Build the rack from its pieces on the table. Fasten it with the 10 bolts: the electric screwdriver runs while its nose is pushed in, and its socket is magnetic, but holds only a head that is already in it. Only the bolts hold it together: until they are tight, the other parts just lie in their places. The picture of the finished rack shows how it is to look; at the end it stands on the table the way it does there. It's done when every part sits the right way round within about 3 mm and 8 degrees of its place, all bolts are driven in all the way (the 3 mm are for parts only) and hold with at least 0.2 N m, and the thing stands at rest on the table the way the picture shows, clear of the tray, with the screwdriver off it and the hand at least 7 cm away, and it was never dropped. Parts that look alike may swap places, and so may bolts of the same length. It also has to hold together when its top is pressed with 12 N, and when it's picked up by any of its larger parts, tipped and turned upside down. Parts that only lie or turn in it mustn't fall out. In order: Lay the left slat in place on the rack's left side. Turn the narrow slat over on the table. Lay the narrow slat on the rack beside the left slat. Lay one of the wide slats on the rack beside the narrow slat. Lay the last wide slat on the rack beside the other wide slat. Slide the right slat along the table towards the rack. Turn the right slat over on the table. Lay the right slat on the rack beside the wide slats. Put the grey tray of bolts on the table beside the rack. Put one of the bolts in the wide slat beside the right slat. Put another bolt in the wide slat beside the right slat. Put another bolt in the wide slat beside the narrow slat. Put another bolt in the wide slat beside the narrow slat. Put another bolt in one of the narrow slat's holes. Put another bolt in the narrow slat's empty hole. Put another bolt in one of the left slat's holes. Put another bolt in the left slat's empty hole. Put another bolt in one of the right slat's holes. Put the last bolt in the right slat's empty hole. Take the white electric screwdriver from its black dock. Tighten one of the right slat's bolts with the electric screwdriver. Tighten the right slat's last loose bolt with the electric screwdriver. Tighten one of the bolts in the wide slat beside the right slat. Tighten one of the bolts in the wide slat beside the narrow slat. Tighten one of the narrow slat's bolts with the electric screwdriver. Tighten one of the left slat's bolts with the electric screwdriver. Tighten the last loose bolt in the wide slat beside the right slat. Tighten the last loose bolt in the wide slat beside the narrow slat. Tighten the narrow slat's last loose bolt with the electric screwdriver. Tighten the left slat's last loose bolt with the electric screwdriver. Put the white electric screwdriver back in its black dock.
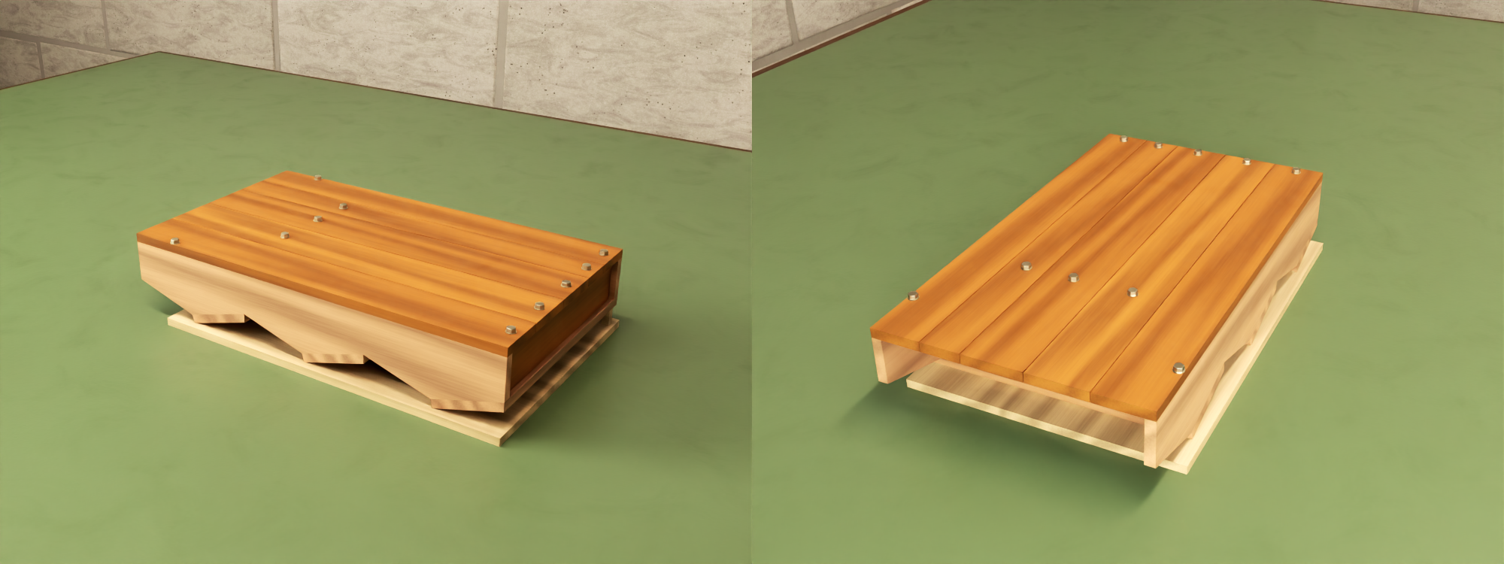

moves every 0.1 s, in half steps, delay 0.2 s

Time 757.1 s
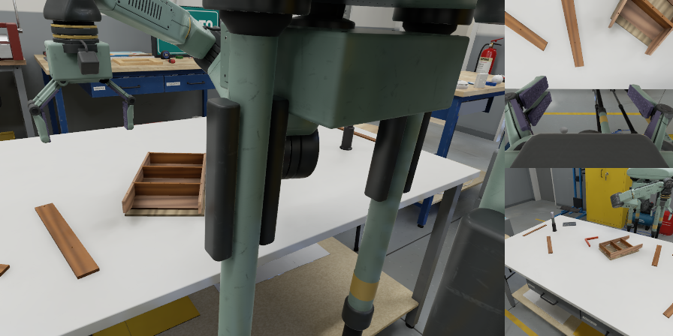C523 R433547393500600500583500556120e482519462

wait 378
B500501500
B500505500
B500510500
B500514500
B500518500
B500522500
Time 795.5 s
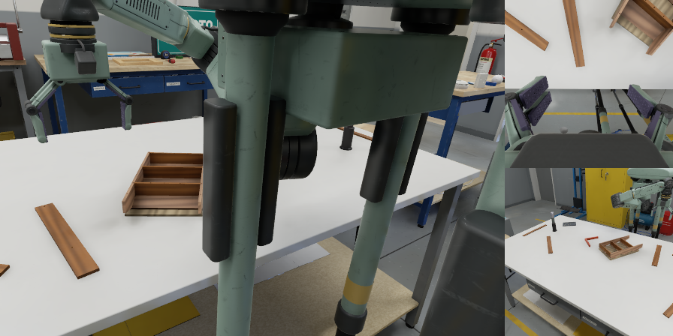C523 R431547392500600500583500556120e479519460

B500527499
B500531499
B500533499
B499536500
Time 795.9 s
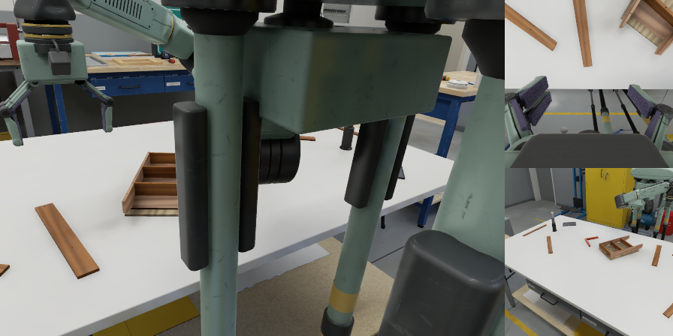C523 R423547386500600500583500556120e470519454

B499539500
B500541500
B500543499
B500544499
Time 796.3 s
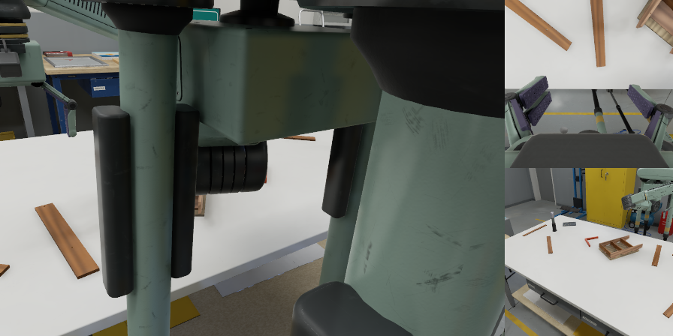C523 R410547377500600500583500556120e457519445

B500545499
B500545500
B500546500
B499545499
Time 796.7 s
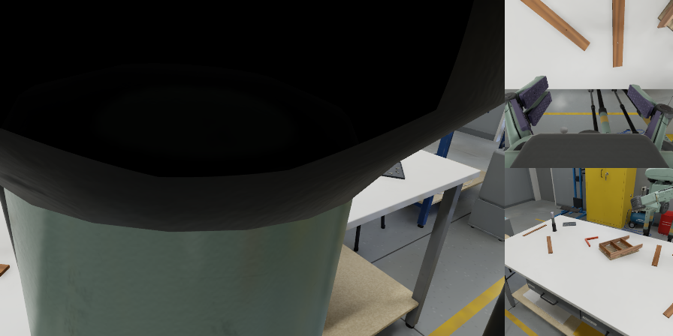C523 R395547367500600500583500556120e442519434

B499544499
B500542499
B500541500
B500538500
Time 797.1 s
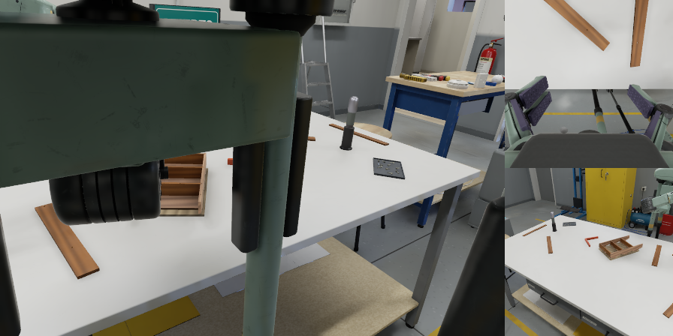C523 R380547357500600500583500556120e427519424

B500534500
B500531499
B500528499
B500525500
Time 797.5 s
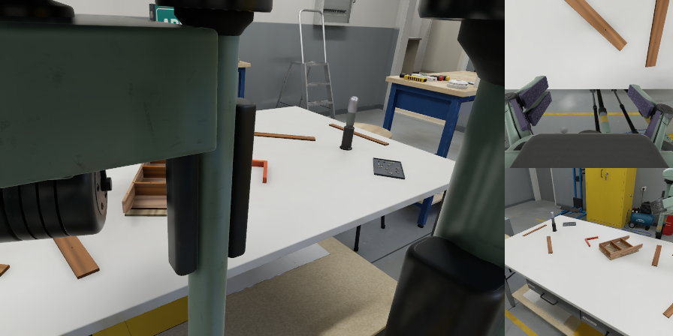C523 R367547348500600500583500556120e415519416

B500521500
B500517500
B500512500
B500508500
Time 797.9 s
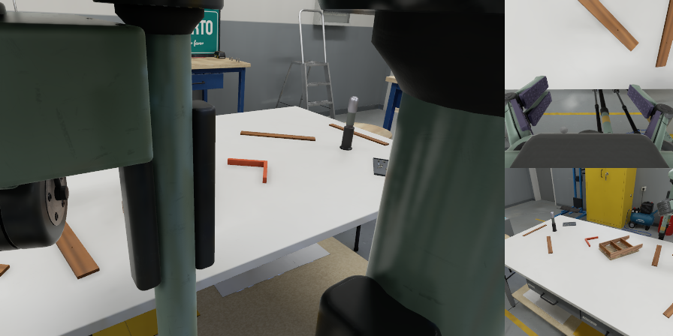C523 R358547343500600500583500555120e407519411

hold
hold
hold
hold
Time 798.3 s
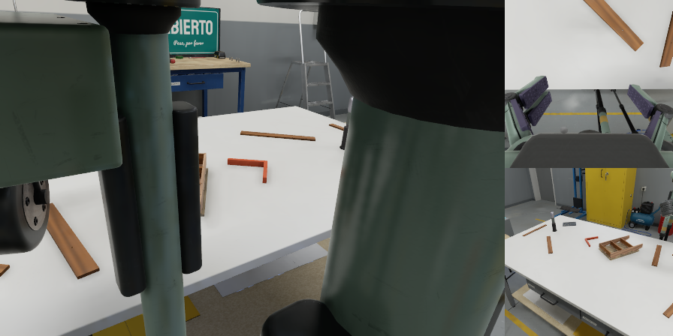C523 R356547341500600500583500555120e405519409

hold
hold
hold
hold
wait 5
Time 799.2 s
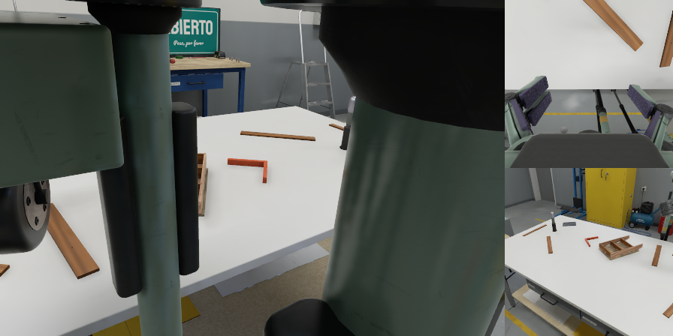C523 R356547341500600500583500555120e405519410

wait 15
R497504506e508496501
R490510519500502500500e524486504
R481518536500504500460e544474506
R471530560500504500460e553480509
R465540577500506500460e553490509
R460542585500506500460e547494508
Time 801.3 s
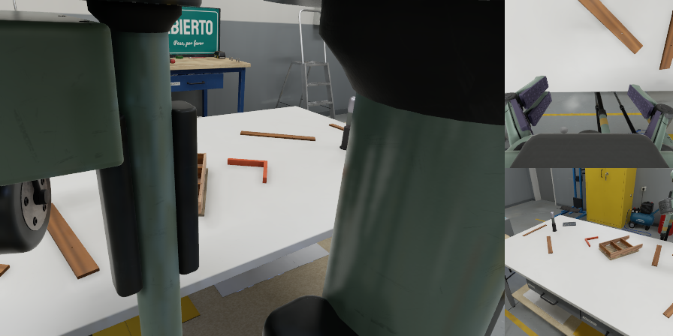C523 R353550347500600500584500554119e413515411

R460542587500506502460
R458542589500508502460
R456542589502508502461e507528511
R456542585502506500500
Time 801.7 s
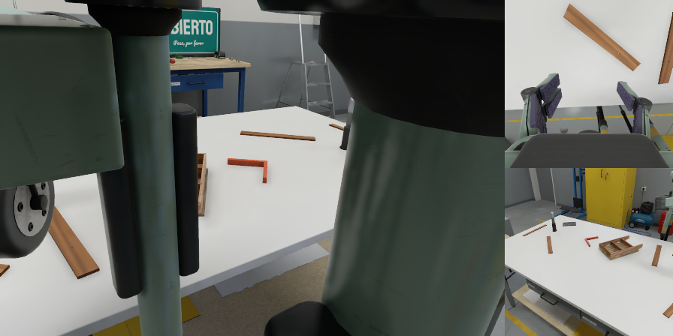C523 R345559365500600499586500550083e419518413

R457544583502506502500
R459544581502508502500
R461542583502508502500e492522503
R458542585502506500500
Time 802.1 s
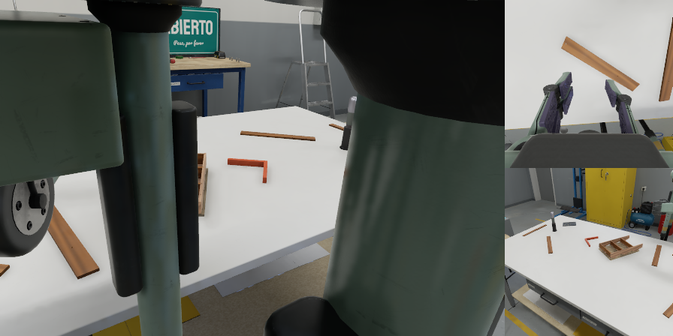C523 R336568382500600499589500546048e419524414

R458542585502506500500
R458544587500508502500e480524500
R458546591500508502500
R456544587502506502500
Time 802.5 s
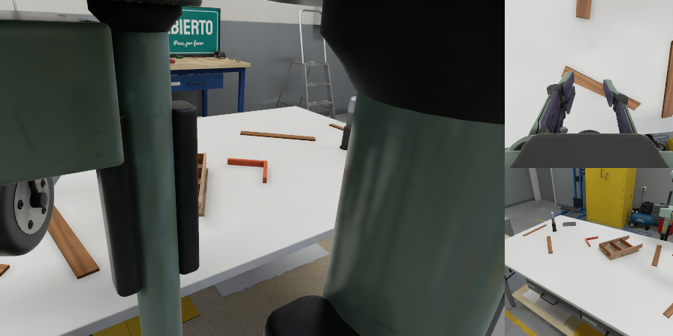C523 R327578403501600499592500540048e415529414

R454546586502506500500
R454544586502508500500e455520490
R456544585502508502500
R454544586502506502500
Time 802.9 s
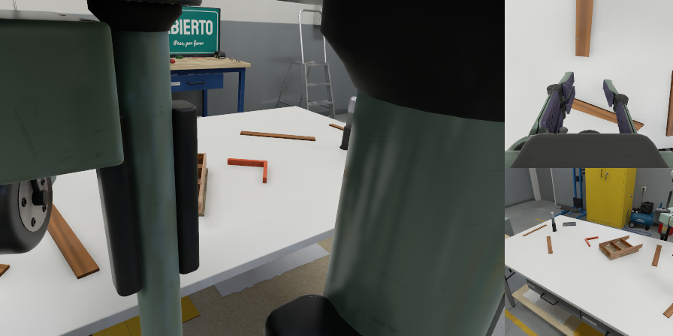C523 R319586419501600499593499536048e407534413

R457548581502506502500
R464552567502506502500
R474550548
R483544529502502500500
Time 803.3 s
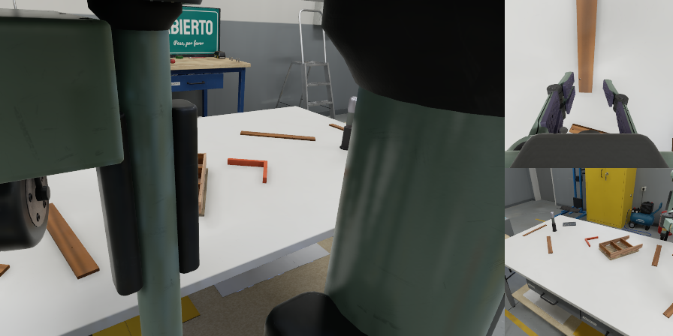C523 R310596437501600499595500532048e394540408

R489532513
R494516503
hold
hold
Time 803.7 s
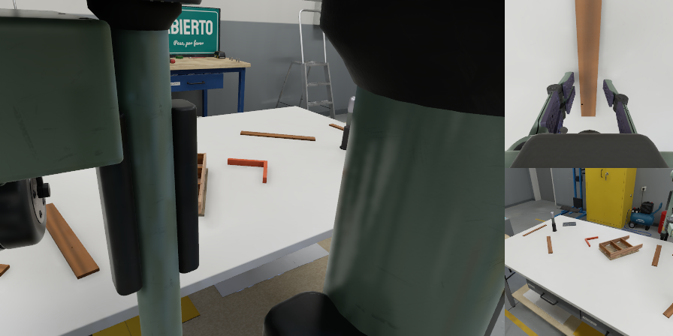C523 R307604442501600499595500531048e389543406

hold
hold
hold
hold
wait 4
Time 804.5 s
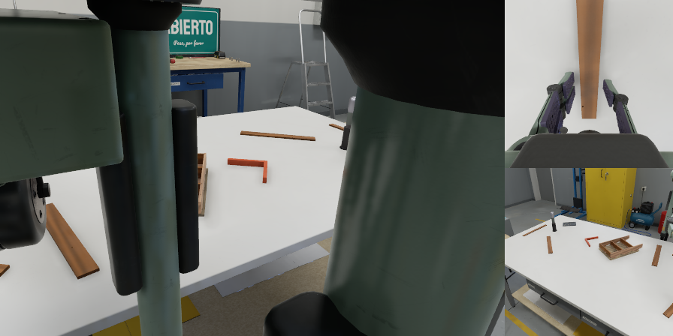C523 R307604442500600500595500530048e390543406

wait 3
R500504500502500500500
R502510502
R502514502
R500512502
R500510500
hold
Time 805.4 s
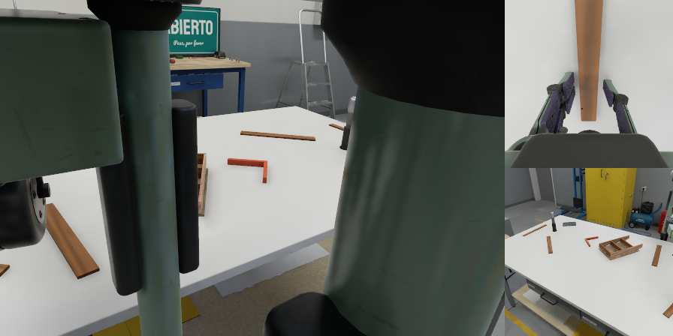C523 R307606443500600500595500530048e390544406

R500502500502500500471
hold
R500500500500500500500
hold
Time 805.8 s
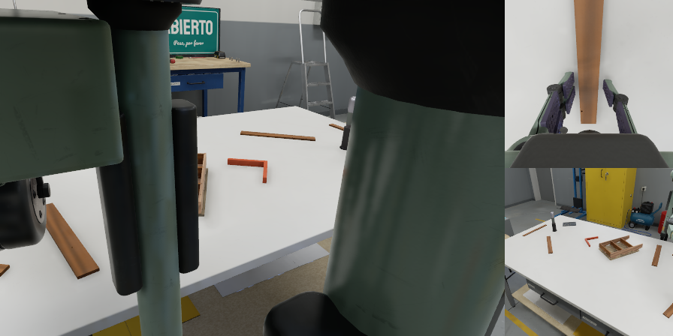C523 R307607442500600501595499531046e390545406

hold
hold
hold
hold
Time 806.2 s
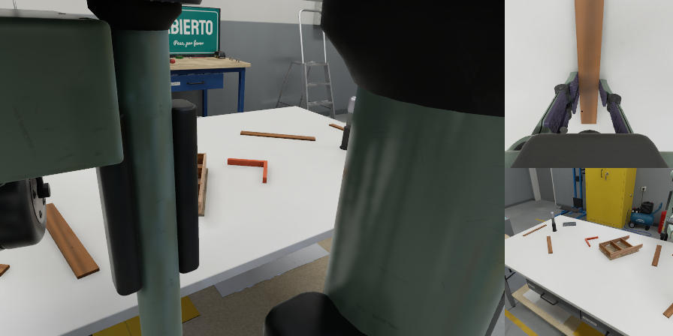C523 R307607443500600501595500530033e390545406

hold
hold
hold
hold
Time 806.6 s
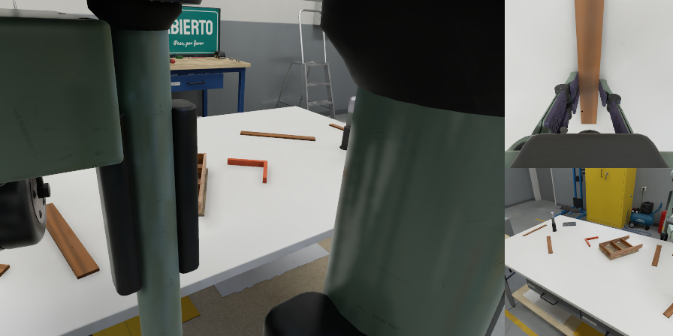C523 R307607442500600501595500530032e390545406

hold
R500500500
hold
Re489592485
R500498500
R508490503
R512474503
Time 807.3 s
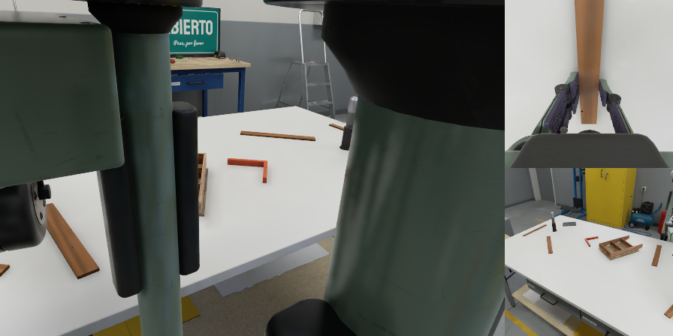C523 R307607442500600501595500531032e389555405

R526464500502502500500
R550466502500504500500
R576474505498504500500
R596478504498504500500e599510537
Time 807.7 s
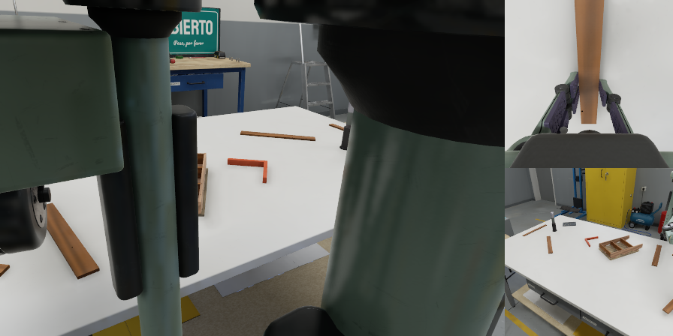C523 R313601442500600502596500529032e395556408

R606484503498506500500e615490538
R608486503498506500500e618468532
R606488505498506498500e612466524
R606488505498506498500e607470515
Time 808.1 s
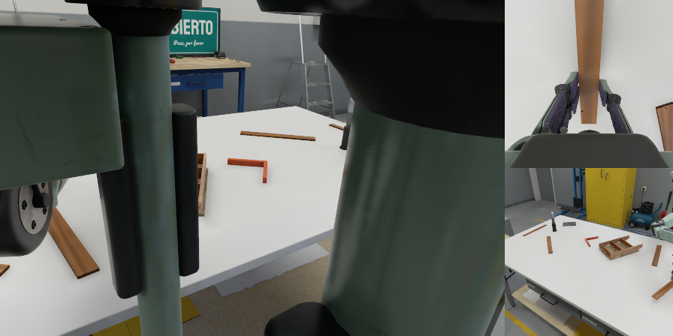C523 R333597443499600502597500526032e418555415

R610490506e608474507
R610486508498504500500
R606488507498506500500e601480493
R602488507498506500500e598468486
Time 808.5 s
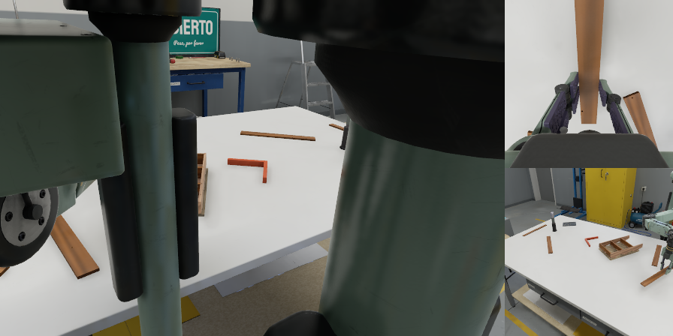C523 R356594445500600502597500523032e441550417

R604488505498506498500
R608486501498506500500e595488474
R606492503498506500500
R608488507500506500500e589482466
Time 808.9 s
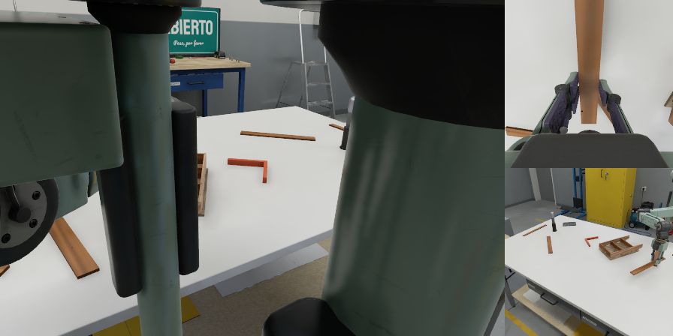C523 R377592445500600501598500518032e461546413

R604488507500506498500e586466461
R604488505
R604490505498504500500e574488454
R604490505498506500500
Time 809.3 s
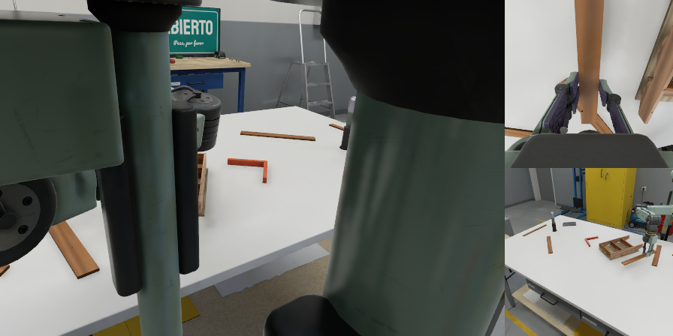C523 R400590447500600502599500515032e479542405

R606488505500506498500
R602486505500506500500
R592494502500506500500e554498453
R578502503
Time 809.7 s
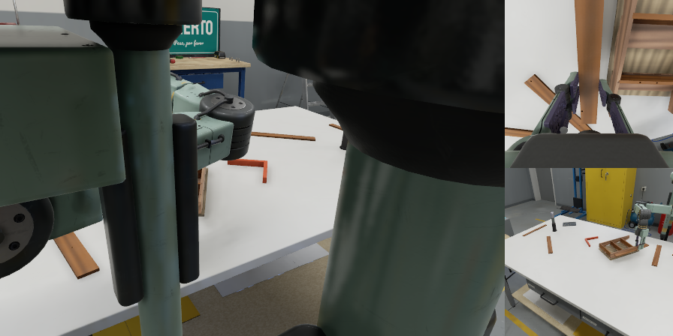C523 R421587448500600501599500511032e494542395

R552514503500502498500
R526526502
R508516503
R502506502
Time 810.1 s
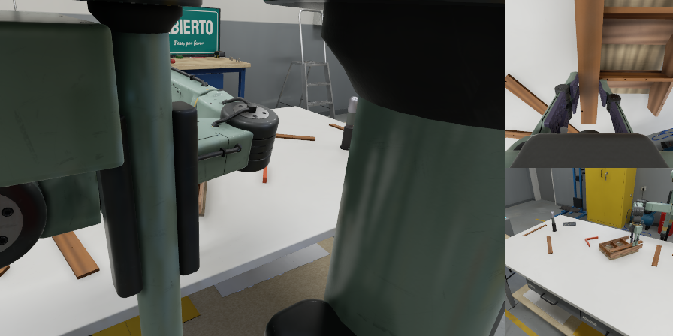C523 R433590448500600501600500509032e500544388

hold
hold
hold
hold
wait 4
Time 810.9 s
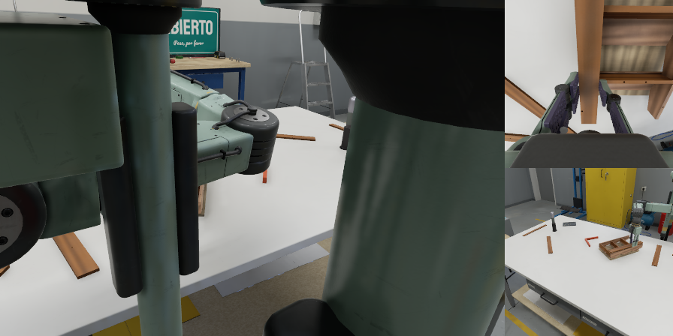C523 R433591448500600501600500509032e500544388

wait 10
R500504500
R502510500498500500500
R502510500
R500508500
hold
hold
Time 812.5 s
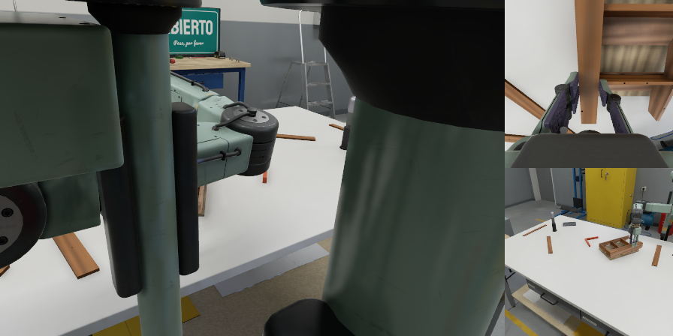C523 R434592448500600500600500508032e500545389

R500502500
hold
Re496534504
hold
hold
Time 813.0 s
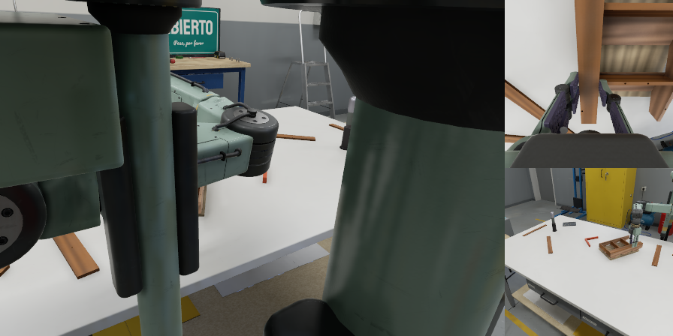C523 R434592448500600500600500508032e500547389

hold
hold
hold
hold
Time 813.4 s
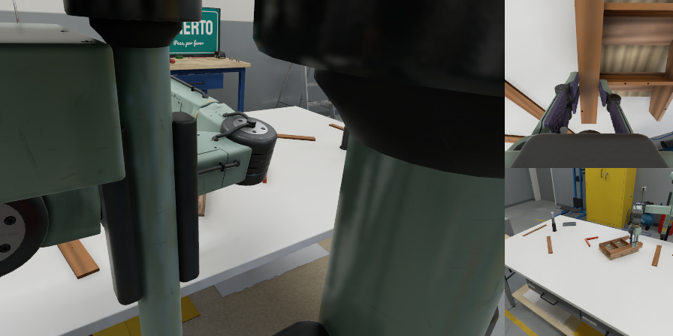C523 R433592448500600500600500508032e499549389

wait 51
R500502500502500500514
R500502500500500500507
hold
hold
hold
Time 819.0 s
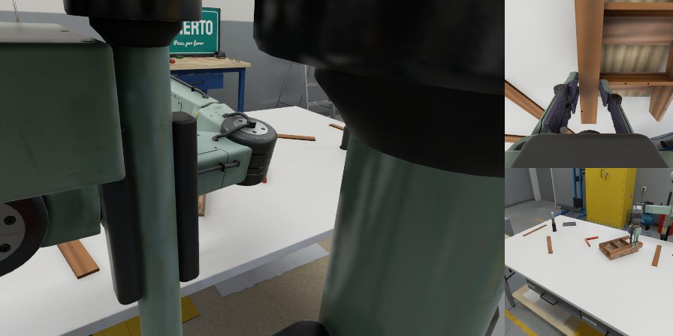C523 R434593448500600500600500508039e499549389

R500492500e502484498
R500478500e504460498
R500464496e504452496
R499456488e507452493
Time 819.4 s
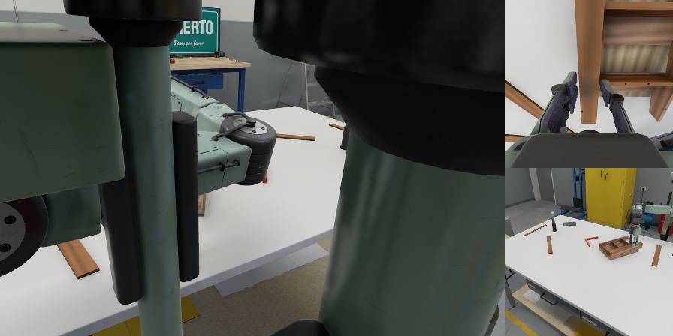C523 R433591448500600500600500509039e500545389

R500456472e512442481
R502468454
R503474442e523476468
R501474440
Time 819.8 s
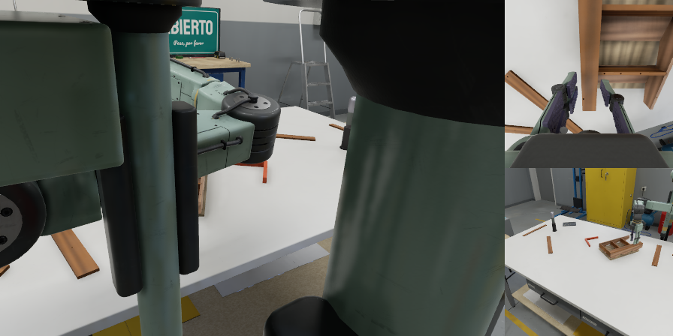C523 R434583444500600500600500508039e502536385

R500480450
R501486462
R500492478
R501496490
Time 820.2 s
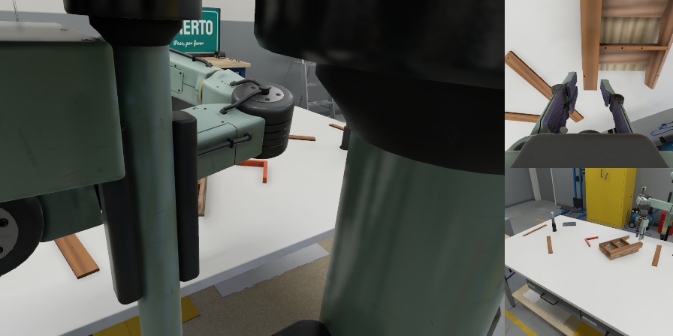C523 R434578433500600501600500509039e506533380

hold
hold
hold
hold
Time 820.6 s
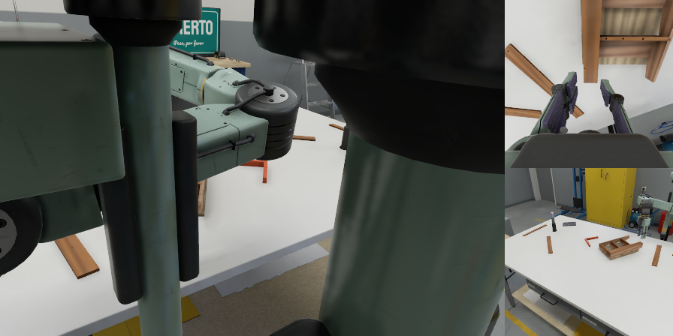C523 R434578431500600500600500508039e506533380

B500499500
B500498500
B500496500
B500494500
B500492500
B499490500
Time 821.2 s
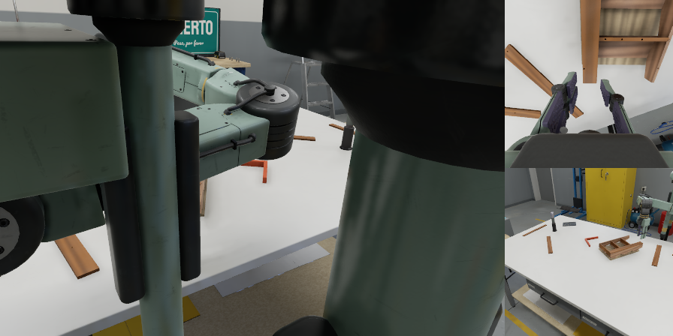C523 R435578431500600500600500509039e508533380

B499488500
B499486500
B500485500
B500483500
